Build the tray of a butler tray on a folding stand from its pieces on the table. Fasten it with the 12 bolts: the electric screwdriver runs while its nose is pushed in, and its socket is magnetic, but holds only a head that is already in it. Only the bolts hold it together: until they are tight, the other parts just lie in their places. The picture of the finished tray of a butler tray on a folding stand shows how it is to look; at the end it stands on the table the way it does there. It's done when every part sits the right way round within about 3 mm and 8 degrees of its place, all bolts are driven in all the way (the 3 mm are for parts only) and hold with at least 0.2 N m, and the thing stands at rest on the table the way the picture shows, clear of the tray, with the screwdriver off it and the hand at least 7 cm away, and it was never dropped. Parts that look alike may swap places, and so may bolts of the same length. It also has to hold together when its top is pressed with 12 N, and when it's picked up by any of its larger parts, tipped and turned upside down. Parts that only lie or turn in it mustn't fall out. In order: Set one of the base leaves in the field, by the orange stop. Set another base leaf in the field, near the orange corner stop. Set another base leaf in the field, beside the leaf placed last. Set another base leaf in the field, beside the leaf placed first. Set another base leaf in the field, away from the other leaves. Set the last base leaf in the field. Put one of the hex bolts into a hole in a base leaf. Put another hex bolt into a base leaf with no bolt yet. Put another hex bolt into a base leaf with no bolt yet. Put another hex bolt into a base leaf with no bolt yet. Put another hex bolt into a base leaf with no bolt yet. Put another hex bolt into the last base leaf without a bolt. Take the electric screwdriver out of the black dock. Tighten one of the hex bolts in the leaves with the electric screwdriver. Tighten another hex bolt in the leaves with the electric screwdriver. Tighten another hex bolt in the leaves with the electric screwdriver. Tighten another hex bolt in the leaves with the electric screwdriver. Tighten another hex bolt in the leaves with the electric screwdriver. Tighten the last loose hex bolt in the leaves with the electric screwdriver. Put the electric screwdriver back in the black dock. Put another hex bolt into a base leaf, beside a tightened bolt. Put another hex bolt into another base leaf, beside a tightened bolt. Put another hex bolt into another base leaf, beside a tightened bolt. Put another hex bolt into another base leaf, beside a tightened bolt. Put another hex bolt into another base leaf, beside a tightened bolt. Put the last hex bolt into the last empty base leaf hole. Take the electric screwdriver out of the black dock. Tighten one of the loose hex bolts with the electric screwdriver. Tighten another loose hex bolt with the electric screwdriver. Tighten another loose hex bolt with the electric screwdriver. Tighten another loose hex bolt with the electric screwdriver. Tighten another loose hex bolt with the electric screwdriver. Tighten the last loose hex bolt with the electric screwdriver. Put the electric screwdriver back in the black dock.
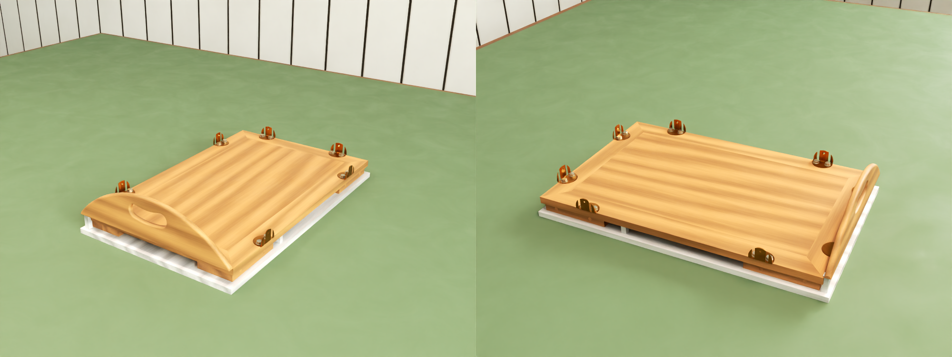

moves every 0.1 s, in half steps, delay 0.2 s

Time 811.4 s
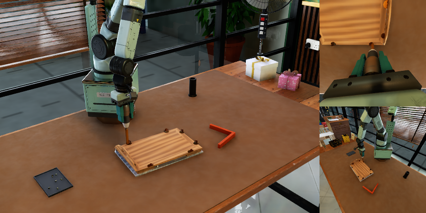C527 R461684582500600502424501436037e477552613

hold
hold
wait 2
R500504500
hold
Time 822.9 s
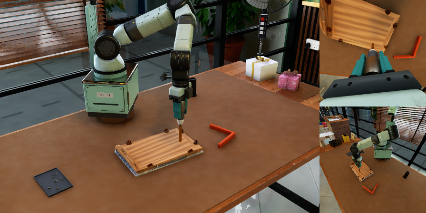C527 R518676571500600501557500582037e522586647

R546506491500528500500e513532499
R544512490500520500500
R529518491500512500500
R515522493
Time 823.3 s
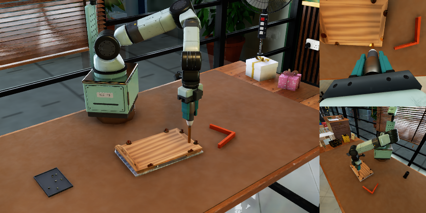C527 R528677570499600501575500566037e525593647

R505520496
R501514498
hold
hold
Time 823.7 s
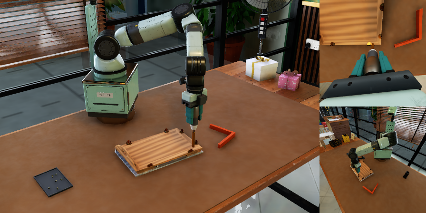C527 R531681569500600501577500564037e526596646

hold
hold
R500500500
hold
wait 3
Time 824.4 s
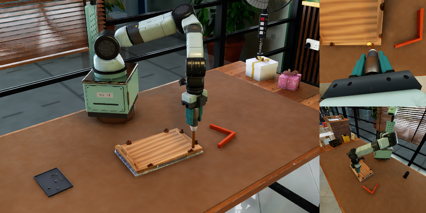C527 R530682569500600501576500565037e526596645

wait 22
R497496498
R493496495
R492496494
R492498494
hold
R498500496
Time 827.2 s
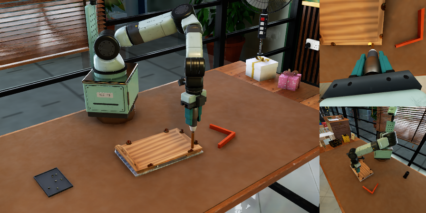C527 R529682568500600501576500565037e526596645

hold
R500500497
R501500498
hold
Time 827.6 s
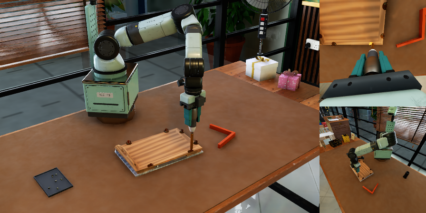C527 R529682567500600501576500564037e526596644

hold
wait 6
R501498498
hold
hold
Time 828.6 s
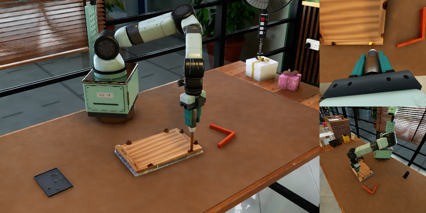C527 R529682567500600501576500565037e526596644

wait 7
R500500500
R500502500
R500502500
R500502500
R500502500
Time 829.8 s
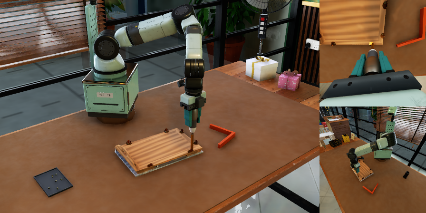C527 R529682567500600501576500565037e526597643

R500502500
R500502500
R500502500
R500504500
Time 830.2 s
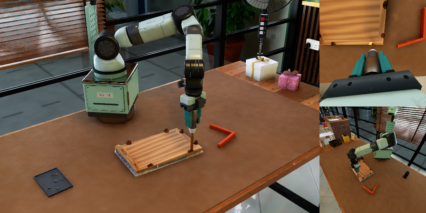C527 R529683567499600500576500564037e526597643

hold
R502502501
R502500501
hold
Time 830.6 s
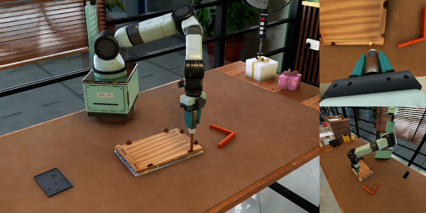C527 R529683566499600501576500565037e526597643

hold
hold
R500502500
hold
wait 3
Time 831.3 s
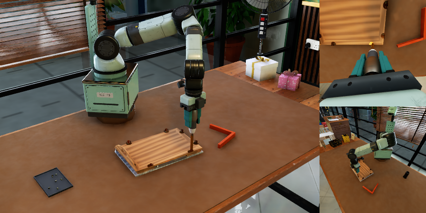C527 R529683566499600500576500565037e526597643

Re484462484
hold
hold
hold
R502502501
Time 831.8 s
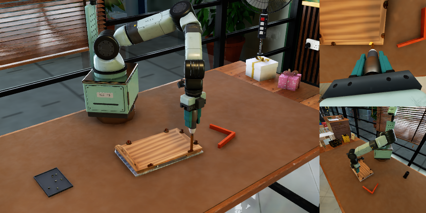C527 R529683566499600500576500564037e524592641

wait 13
R502506501
hold
R502506501
hold
R500506500
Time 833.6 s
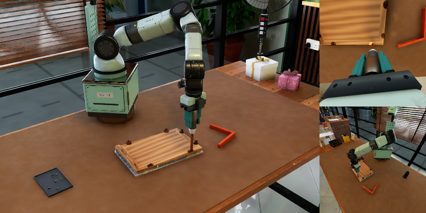C527 R529684566499600500576501564037e524593641

R500508500
hold
R502506501
hold
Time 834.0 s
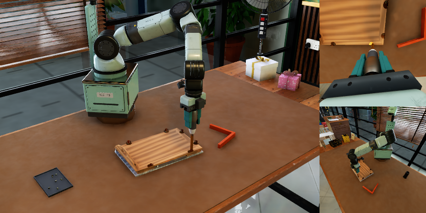C527 R529684566499600501576500564037e524593641

hold
R502508501
hold
hold
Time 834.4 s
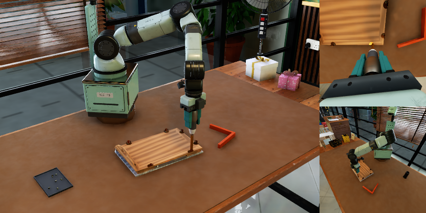C527 R529684566499600501576500564037e524593641

hold
hold
R502508501
hold
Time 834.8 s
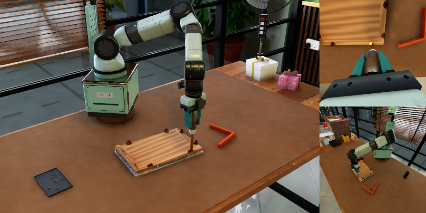C527 R529684566499600501576500564037e524593641

hold
hold
R500508503
hold
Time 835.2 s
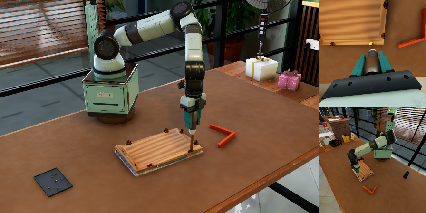C527 R529684566499600501576500564037e525593641

hold
hold
R502508501
hold
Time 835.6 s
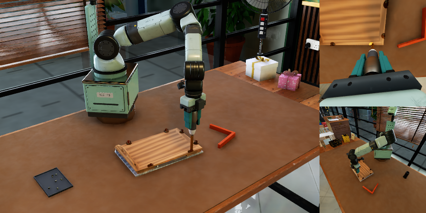C527 R529685566499600500576500564037e525593641

hold
hold
R502508501
hold
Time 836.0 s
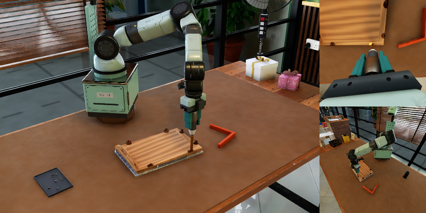C527 R529685566499600500576500564037e525593641

hold
hold
R502508501
hold
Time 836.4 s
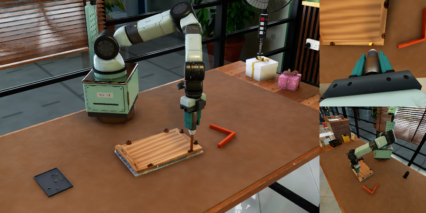C527 R529685566499600501576500565037e525593641

hold
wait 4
Re487474483
hold
hold
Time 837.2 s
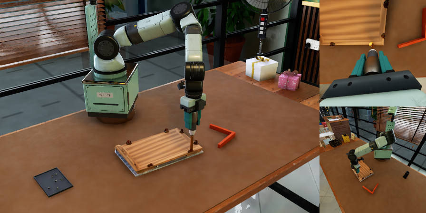C527 R529685566499600501576500565037e525594641

hold
hold
R502506501500496497500
R502500501500490497500
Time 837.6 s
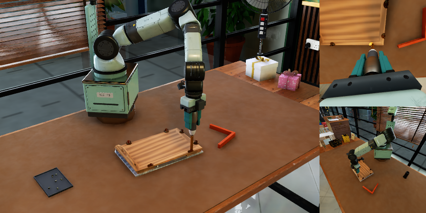C527 R529685566499600501576500564037e523590639

R502486501
R500474503
R500476500
R498484499
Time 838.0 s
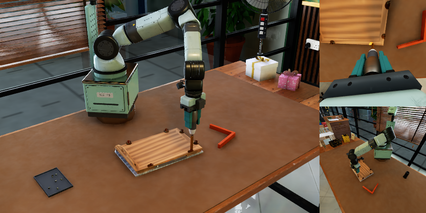C527 R529684567499600500574500568037e522589639

hold
R500498500
hold
hold
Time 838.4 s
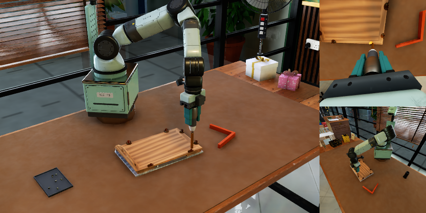C527 R529681567500600500574500568037e522587640

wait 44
R500494500
R500490503
R499482504
R497478508
R500478524500498500500
